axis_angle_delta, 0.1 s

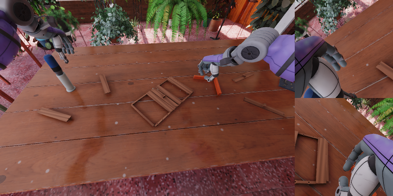R 571 -297 133, 0 0 -100, 98 21 0, 5, tips 17 33 107, 18 61 108, 7 44 74, -10 40 66. L 679 298 210, 2 0 -100, -100 -5 -1, 57, tips 15 -11 124, 21 -83 125, 4 -83 125, -12 -84 122. Base. Head -5 50. Camera 182 -6 479, 64 -5 -77, -8 -100 0

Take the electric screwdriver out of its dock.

right position: 0.0 0.0 0.0; gripper: 0.5; thumb: 0.0 0.0 0.0; index: 0.0 0.0 0.0; middle: 0.0 0.0 0.0; ring: 0.0 0.0 -0.1
left position: 0.5 4.6 1.6; rotation: 0.01 0.08 1.00 6.5; gripper: 5.8; thumb: 0.0 0.1 0.0; index: 0.0 0.0 0.0; middle: 0.0 0.0 0.0; ring: 0.0 0.0 0.0
base: 0.0 0.0 0.0
head: -0.1 0.0
